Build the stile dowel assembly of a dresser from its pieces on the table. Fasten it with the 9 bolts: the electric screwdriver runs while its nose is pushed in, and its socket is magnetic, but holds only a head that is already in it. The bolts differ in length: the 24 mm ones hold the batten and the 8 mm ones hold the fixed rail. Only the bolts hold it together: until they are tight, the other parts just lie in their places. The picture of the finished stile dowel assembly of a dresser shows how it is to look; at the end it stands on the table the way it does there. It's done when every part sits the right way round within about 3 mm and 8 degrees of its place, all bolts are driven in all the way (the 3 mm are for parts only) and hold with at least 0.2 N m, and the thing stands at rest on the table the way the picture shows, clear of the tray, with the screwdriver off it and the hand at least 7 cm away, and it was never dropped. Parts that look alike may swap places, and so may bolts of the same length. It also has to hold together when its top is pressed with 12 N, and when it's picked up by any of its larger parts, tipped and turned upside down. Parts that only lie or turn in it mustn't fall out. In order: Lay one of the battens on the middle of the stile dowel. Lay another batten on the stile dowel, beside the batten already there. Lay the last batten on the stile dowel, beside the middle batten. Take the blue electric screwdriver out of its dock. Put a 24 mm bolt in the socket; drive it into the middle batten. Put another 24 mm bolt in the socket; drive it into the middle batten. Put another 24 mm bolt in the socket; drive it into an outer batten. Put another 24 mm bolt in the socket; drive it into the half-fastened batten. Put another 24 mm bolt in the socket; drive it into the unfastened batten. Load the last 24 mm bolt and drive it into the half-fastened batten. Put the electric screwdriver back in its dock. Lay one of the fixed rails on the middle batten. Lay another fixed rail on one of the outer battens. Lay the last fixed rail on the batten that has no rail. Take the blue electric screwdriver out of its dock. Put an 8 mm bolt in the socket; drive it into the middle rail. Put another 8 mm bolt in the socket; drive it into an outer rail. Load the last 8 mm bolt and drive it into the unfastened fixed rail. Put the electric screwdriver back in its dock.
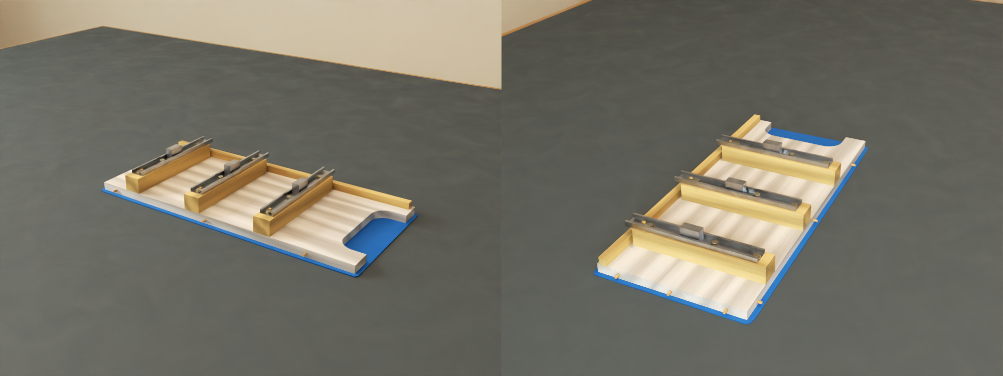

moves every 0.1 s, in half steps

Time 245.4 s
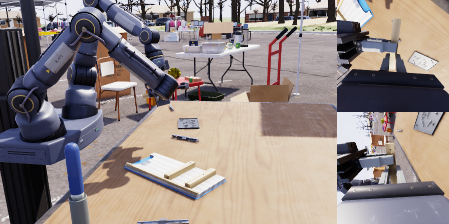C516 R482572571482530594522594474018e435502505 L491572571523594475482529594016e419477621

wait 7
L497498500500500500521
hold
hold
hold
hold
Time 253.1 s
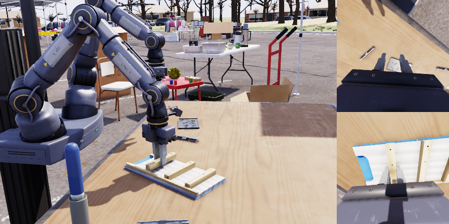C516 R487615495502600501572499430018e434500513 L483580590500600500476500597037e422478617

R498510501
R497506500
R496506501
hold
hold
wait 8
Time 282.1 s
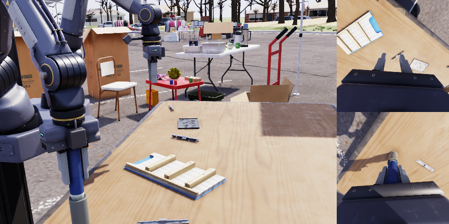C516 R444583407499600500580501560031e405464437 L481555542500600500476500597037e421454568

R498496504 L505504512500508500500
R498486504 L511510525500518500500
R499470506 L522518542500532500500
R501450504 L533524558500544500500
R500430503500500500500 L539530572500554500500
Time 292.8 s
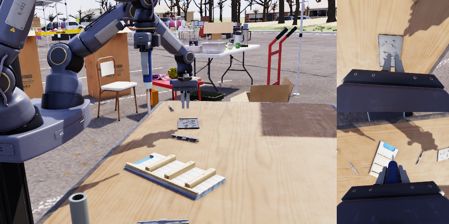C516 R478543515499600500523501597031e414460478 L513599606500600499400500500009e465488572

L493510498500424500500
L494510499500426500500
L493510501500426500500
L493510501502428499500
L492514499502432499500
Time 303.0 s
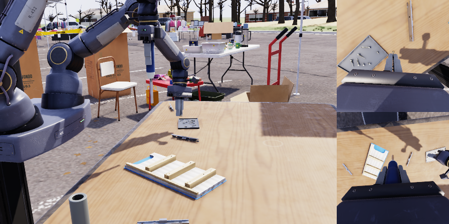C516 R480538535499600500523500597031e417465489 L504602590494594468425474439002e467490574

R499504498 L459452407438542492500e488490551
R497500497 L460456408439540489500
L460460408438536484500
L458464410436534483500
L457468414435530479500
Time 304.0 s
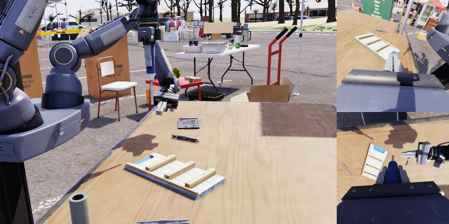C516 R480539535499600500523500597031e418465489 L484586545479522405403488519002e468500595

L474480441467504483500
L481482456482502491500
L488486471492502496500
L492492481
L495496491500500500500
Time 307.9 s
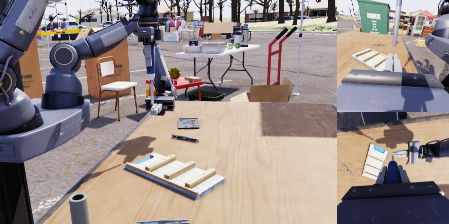C516 R480539535500600499526501597031e418465490 L480583534478507403403500522002e469503594

R500508500500552500500
R500510500500568500500
R500508500502572499500 L497496497
R497506500502562499500
R496502498500550500500
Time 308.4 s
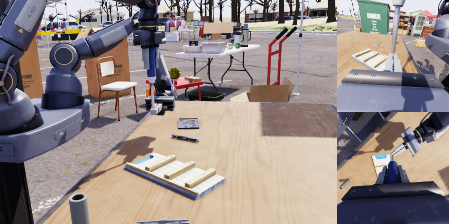C516 R480542535500600500571500571031e416465493 L480582534478507403403500522002e469503594

R497500497500526500500
R497500497500510500500 L497498500
hold
hold
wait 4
R499498498499498498500
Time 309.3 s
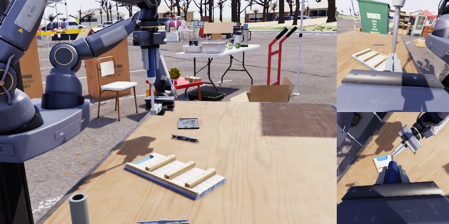C516 R480542535499600500579501562031e416465494 L480582534478508403403500522002e469503594

R497498497499480498500
R497498497499456498500
R497498497500440500500
R500498497500436500500
R499498498499436498500
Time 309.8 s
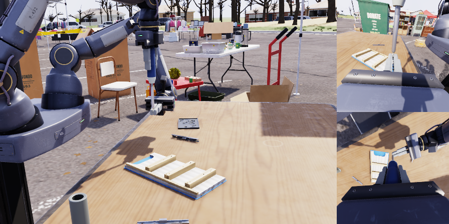C516 R480542535499600500546501589031e417466492 L480582534478508403403499522002e469503594

R497500500500436497500
R494500499500436497500
R496498498502438499500
R497498497500438500500
R497498497500436500500
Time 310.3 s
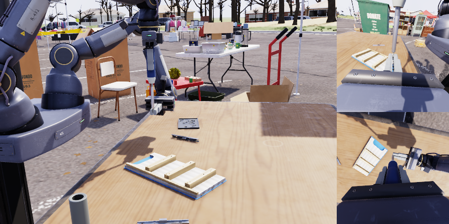C516 R480543535499600499491500600031e420466488 L480582534478507403403500522002e469503594

R497498497500436500500
R497498497502440499500
R499498498500478500500
R499498498500526500500
R497496500499556498500
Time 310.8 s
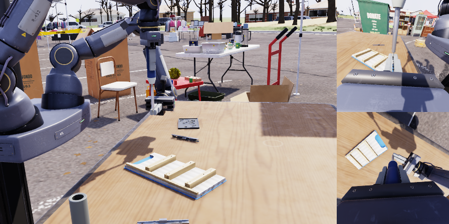C516 R480543535499600500475500597031e421467486 L480582534478508403403499522002e469503594

R497496500499562498500
R499496498499564498500
R499498498500564497500
R499498498500564497500
R499496498499564498500
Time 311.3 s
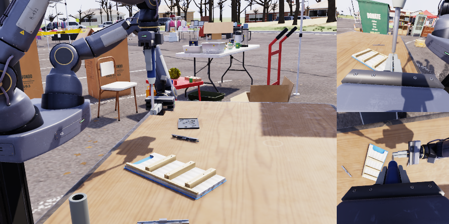C516 R480543535499600500531501595031e418466490 L480582534478508403403499522001e469503594

R499496498499562498500
R497498497500564497500
R497498497500562497500
R499498498499562498500
R499498498499538498500
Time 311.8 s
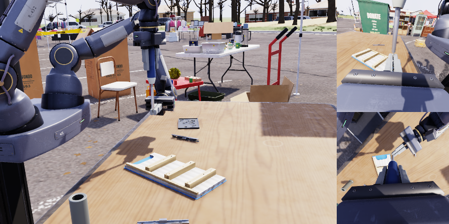C516 R480543535499600500573501568031e416465494 L480582534478508403403499522001e469503594

R499498498499508498500
hold
R497498497499496498500
hold
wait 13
L497498500500500500514
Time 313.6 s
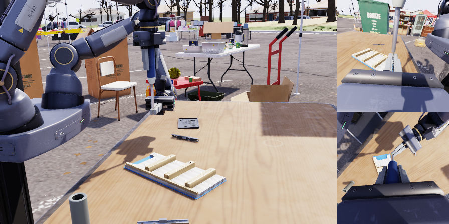C516 R480543535500600500576501566031e416465494 L480582534478508403403499522002e469503594

L497498500500500500510
hold
hold
hold
L500500503
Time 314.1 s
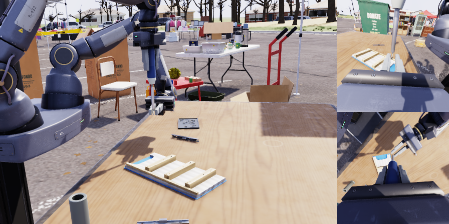C516 R480543535500600499576501566031e416465494 L480582534478508403403499522012e469503595

L502502512
R499492498 L505502525505500503500
R502492496501498502500 L510502536511498507497
R508496485501496502500 L520502549521496516506
R518504469500494500500 L526506559533494527500
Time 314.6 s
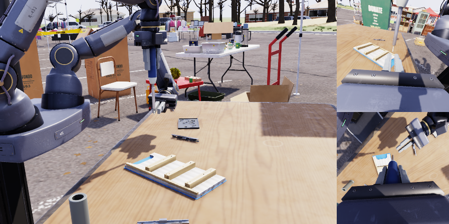C516 R482543534499600499574501567031e417466494 L484583544478516404403489520008e468502596

R535514445502490499500 L534504566547490534500
R546522430502488499500 L535504567553484539500
R551530421500486500500 L536504569556480539500
R553534420499484498500 L535506573556474539500
R551538418499484498500 L535510573555470538500e495472463
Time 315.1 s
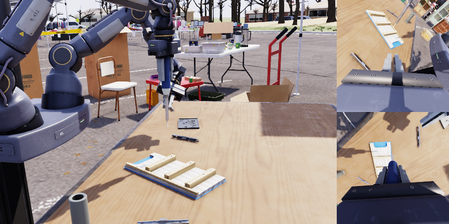C516 R495551515500600500565500576031e424469486 L493585562482553417412453489008e464491590

R553540414500484500500 L537514576555466535500
R553540414500484500500 L539516574554464530500
R553538417500484500500 L538520577554460528500
R548536426500486497500 L537520576553458526500
R541534437500488497500 L536522577552454522500
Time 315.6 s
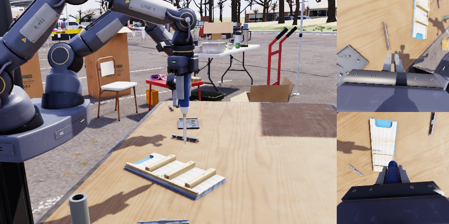C516 R508561495500600500554500584031e435477477 L504590582488583445439450438008e464488581

R531534453500490500500 L536526577551452517500
R520532471500494500500 L534532578551450515500
R507524486 L537536579550446510500
R498514494 L536536577548446504500e526542453
L533540571543450501500
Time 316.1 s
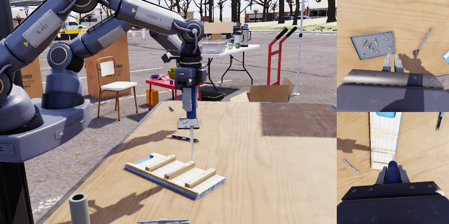C516 R512568489500600500551500586031e440482474 L513598601496598478477478405008e469494571

L528542562538456499500
L520542546529466497500
L512538529519478497500
L503530516
L498518504504496499500
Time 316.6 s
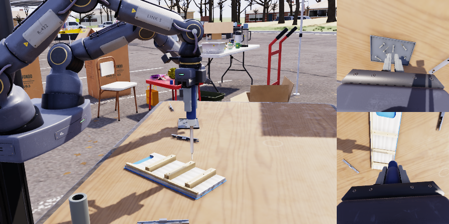C516 R512569489500600500551500586031e439482474 L518608612500600500503500400008e474504566

L497506497502500499500
hold
hold
hold
hold
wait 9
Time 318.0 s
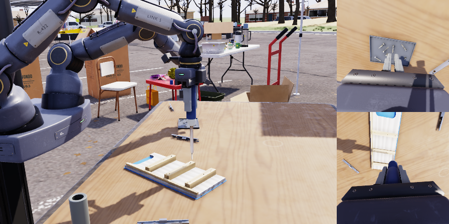C516 R512569489500600500551500586031e439482474 L518609612500600500503500400008e474505565

hold
hold
hold
hold
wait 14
R497498500
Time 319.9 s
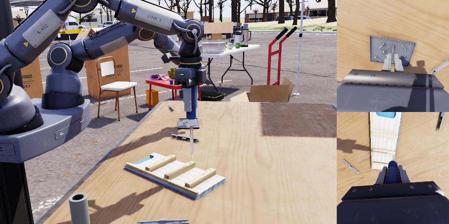C516 R512569489500600500551500586031e439482474 L518609612500600500503500400008e474505565

R496502498
R493504501
R491508502
R493508504
R494506502
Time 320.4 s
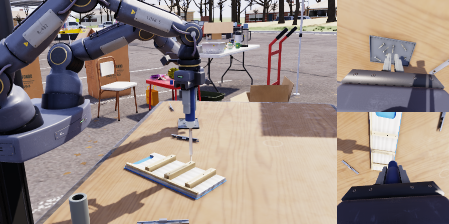C516 R511571490500600500551500586031e439482475 L518609612500600500503500400008e474505565

R496504501
R496504498
R497504497
R497502497
R497502497
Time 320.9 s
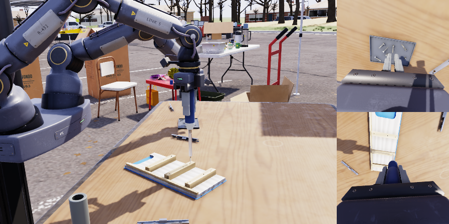C516 R511572490500600500551500586031e440483475 L518609612500600500503500400008e474505565

hold
hold
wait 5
R497500497
R497498497
R496494498
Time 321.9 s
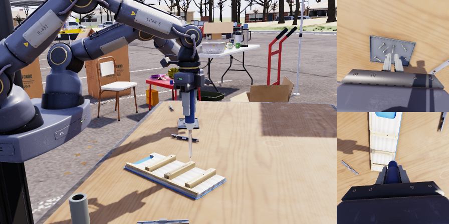C516 R511572490500600500551500586031e440483474 L518609612500600500503500400008e474505565

hold
hold
R499498498
R499500498
R497502497
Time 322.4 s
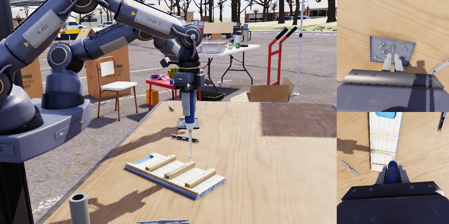C516 R511572490500600500551500586031e440483475 L518609612500600500503500400008e474505565

R496502498
hold
hold
hold
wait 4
R497500500
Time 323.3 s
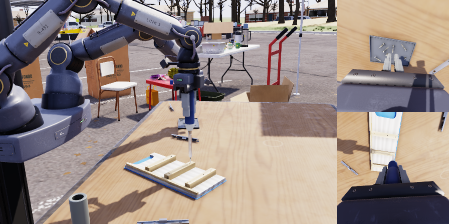C516 R511573490500600500551500586031e440483475 L518609612500600500503500400008e474505565

R497508500
R496516498
R497516497
R497510497
R497508500
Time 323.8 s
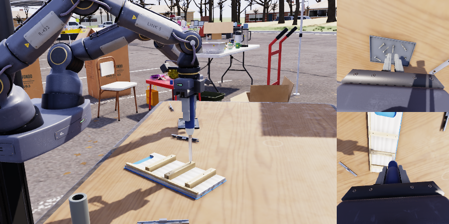C516 R511576490500600500551500586031e441484475 L518609612500600500503500400008e474505565

R496508498
hold
hold
hold
R496506498
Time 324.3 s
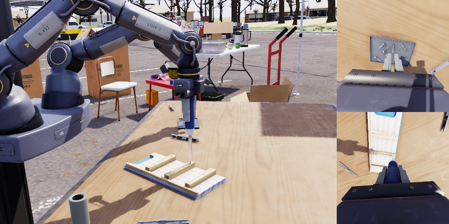C516 R511577490500600500551500586031e441484475 L518609612500600500503500400008e474505565

hold
hold
R496506498
hold
hold
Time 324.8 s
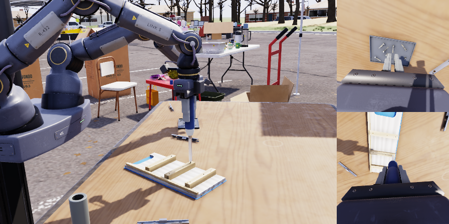C516 R511577490500600500551500586031e441484475 L518609612500600500503500400008e474505565

R497506497
hold
R496506498
R496506498
R496506498
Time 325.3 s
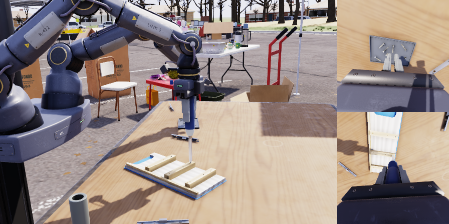C516 R511577490500600500551500586031e441484475 L518609612500600500503500400008e474505565

hold
hold
hold
R496508498
hold
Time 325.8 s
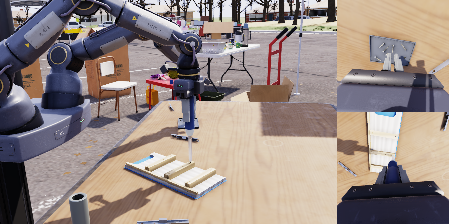C516 R511577490500600500551500586031e441485475 L518609612500600500503500400008e474505565

R496506498
hold
hold
hold
R496508498
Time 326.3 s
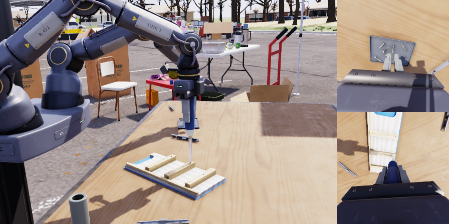C516 R511577490500600500551500586031e441484475 L518609612500600500503500400008e474505565

hold
R496506498
hold
hold
R496508498
